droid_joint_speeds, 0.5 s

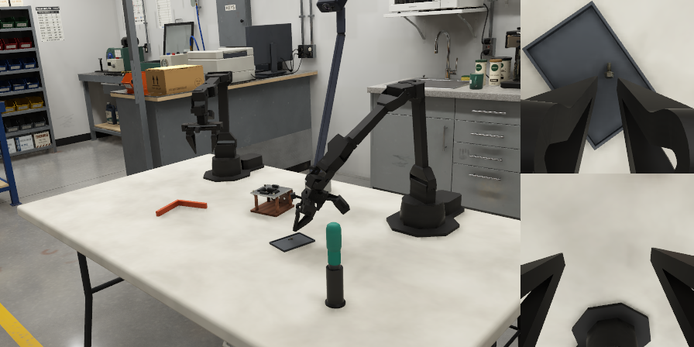R joints 36 -10 108 0 81 -1, 307 -291 190, 2 1 -100, 60 -80 0, 62. L joints 28 5 125 22 26 142, 397 250 45, 29 -34 -89, -76 -65 1, 14. Camera 1430 1217 632, -65 -70 -28, -72 69 -6

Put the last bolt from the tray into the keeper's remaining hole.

[0.00, 0.00, 0.00, 0.00, 0.00, 0.00, 0.05, 0.07, 0.21, -0.10, -0.13, -0.06, 0.20, 0.78]
